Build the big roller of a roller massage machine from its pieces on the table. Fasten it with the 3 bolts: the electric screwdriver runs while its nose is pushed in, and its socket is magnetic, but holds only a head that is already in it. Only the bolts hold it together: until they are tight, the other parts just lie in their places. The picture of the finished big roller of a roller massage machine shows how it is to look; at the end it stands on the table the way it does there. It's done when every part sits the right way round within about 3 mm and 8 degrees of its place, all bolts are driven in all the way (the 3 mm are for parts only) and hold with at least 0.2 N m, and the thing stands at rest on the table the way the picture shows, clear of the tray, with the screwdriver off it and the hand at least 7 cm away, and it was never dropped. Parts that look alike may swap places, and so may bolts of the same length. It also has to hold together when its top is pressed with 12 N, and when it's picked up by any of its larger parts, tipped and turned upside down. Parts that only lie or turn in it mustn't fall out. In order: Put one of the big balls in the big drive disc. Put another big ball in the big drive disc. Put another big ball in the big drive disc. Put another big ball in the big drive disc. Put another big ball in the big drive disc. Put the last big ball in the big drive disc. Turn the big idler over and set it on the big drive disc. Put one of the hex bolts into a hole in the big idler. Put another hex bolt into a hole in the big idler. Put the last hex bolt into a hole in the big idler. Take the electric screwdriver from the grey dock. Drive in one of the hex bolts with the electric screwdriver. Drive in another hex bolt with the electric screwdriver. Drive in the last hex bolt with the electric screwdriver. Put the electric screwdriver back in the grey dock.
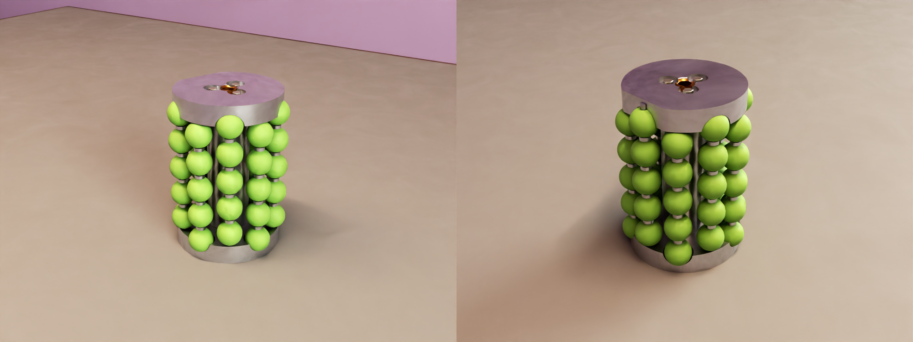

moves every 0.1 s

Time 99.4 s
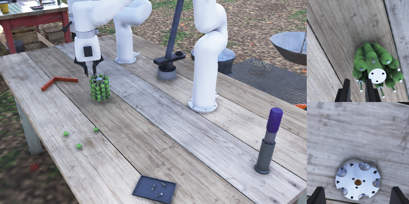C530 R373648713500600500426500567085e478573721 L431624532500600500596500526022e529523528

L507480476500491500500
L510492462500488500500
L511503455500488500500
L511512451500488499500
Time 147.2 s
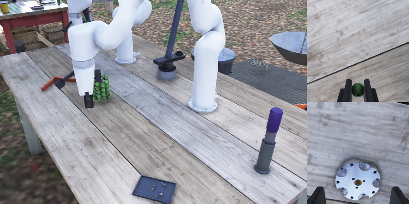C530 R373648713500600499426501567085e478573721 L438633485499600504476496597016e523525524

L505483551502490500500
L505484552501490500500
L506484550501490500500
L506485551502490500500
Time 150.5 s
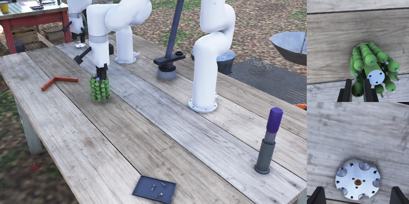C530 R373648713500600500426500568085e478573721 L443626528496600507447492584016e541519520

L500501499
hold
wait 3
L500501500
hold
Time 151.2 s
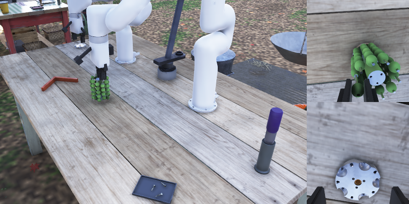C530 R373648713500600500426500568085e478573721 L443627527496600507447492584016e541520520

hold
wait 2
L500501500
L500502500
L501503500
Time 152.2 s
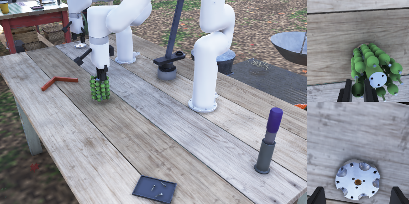C530 R373648713500600500426500568085e478573721 L443628527496600507447492584016e541520520

hold
hold
hold
hold
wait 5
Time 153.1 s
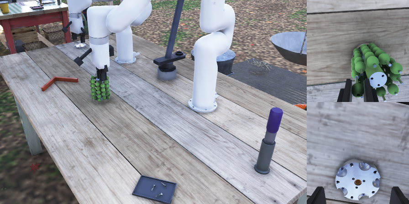C530 R373648713500600500426500568085e478573721 L444628527496600507447492584016e541520520

hold
hold
hold
hold
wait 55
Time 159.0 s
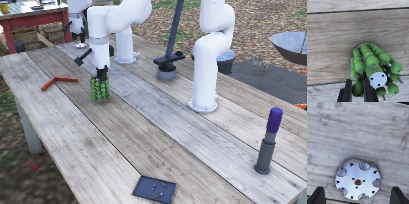C530 R373648713500600500426500568085e478573721 L444628527496600507447492584016e541520520

hold
hold
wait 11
R500500500500499500500
R500500500500496500500 L500501500
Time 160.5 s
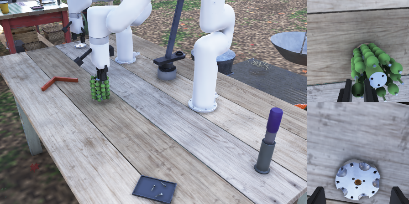C530 R373648713500600500426500567085e478573721 L444628527496600507447492584016e541520520

R500500501500493500500 L499502501
R500500501500488500500 L499503500
R500499501500484500500e501505501 L500504500
R501500500500482500500 L500505500
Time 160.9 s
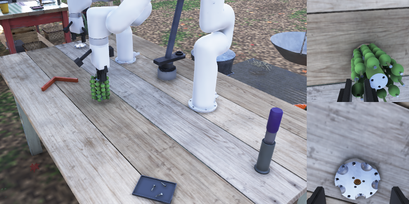C530 R373648713500600499416500554085e478574722 L443629527496600507447492584016e540520521

R501500501501481500500 L500506501500500500515
R501500501501481500500 L500503501500500500505
R501500501500481500500
R501500500500481500500e501505501
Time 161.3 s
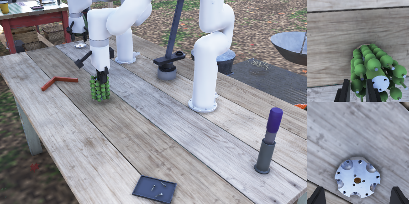C530 R373648713500600500404500528085e479575722 L444631528496600507447492584022e539520521

R500500500500481500500
R500499500500481500500
R501499500500481500500 L500499499501500500540
R501500500500482500500 L500492500501500500540
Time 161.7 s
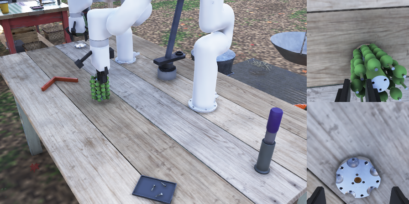C530 R374648713500600500400500500085e480576722 L444630527496600508447492584022e539520521

R500500500500481500500e500505501 L499484500502499501540
R500500501500481499500 L498479501507498503540
R500500501500481500500 L499478499513496505540
R500500501500482500500 L500477498517495505540
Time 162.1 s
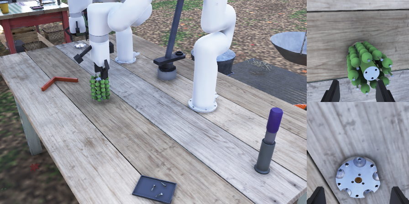C530 R374648713500600500404500472085e480577722 L443623527492598517445481581056e545519516

R501500500500483500500 L501477498517495505533e520501476
R500500500500486500500 L502476498517495506500
R500500501500490500500 L502476497517495506500
L502477499517495506500
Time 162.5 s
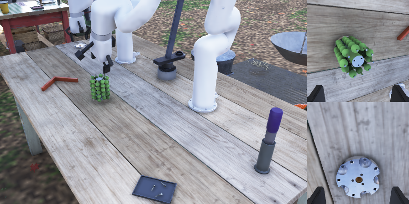C530 R374648714500600500412500453085e480578722 L444613527482590540442458569089e554520506

L501476498517495506500
L503477498517495505500
L502476497518495506500
L503477497517495506500
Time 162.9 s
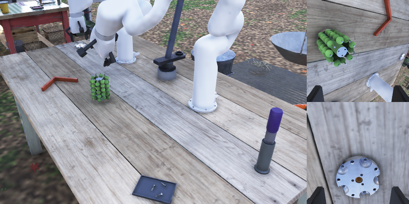C530 R374648714500600500412500452085e480578722 L445603526471576559442437552089e563523497

L503477497517495506500
L501477498517496506500
L500478499517496506500e516514476
L500478501517495505500
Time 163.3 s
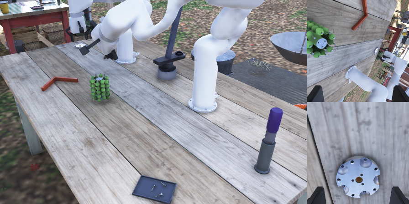C530 R374648714500600500412500452085e480578722 L445593525460556573445422530089e570528488

L499479501517495505500
L497481503517495506500
L496484504517495507500
L495485506517495507500
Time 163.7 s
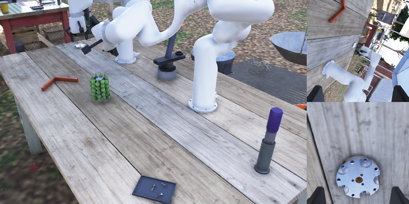C530 R374648714500600500412500452085e480578722 L444585526451532581451413505089e575535479

L494488508517495506500
L493491511517495506500
L491493510516495505500
L492495510512496504500e490525473
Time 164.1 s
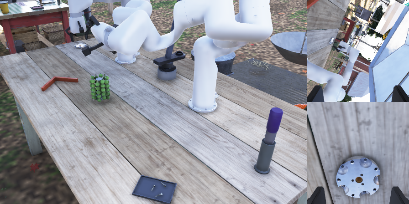C530 R374648714500600500412500452085e480578722 L441580530444508582459411481089e573544467

L494498508509497503500
L497500505
hold
hold
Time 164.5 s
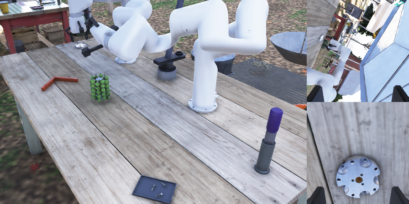C530 R374648714500600500412500452085e480578722 L439580532441500581462412472089e571550462

hold
hold
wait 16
R500504499e500505501
R500513499
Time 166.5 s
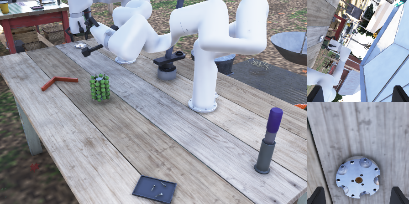C530 R374649714500600500412500452085e480579722 L439580532441500581462412473089e571550462

R500521499
R499523500
R499518501
R500509501
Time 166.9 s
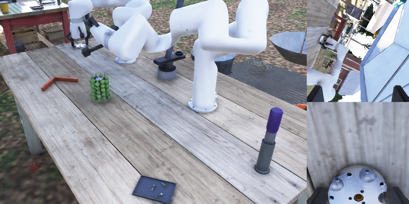C530 R374658714501600500412501452085e479581723 L439580532441500581462412473089e571550462

hold
hold
R500500500500499500473
hold
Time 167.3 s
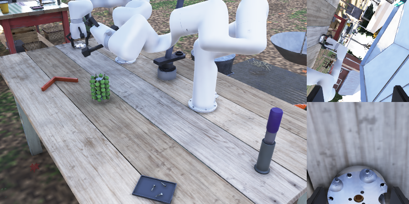C530 R374658714500600500413500452085e479582723 L439580532441500581462412473089e571550462

R500500500500500500500
hold
hold
hold
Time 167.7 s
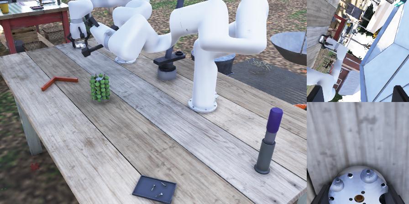C530 R374658714500600500412500452072e479581723 L439580532441500581462412473089e571550462

hold
hold
hold
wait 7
R500493500
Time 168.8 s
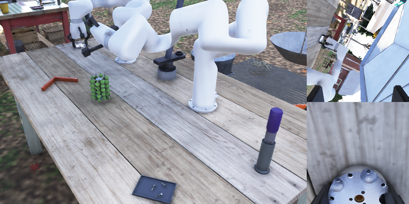C530 R374658714500600500412500452072e479581723 L439580532441500581462412473089e571550462

R500483500499500499500e500497499
R500467501498502497500
R502455500495503493500
R504449489493503490500e483479500
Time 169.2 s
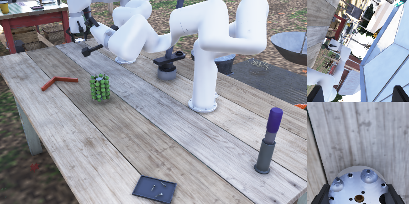C530 R374645714504600497411502454072e477577723 L439580532441500581462412473089e571550462

R509453476491504488500
R513461464491504487500
R515469458491504488500
R517477450491504488500e487491500
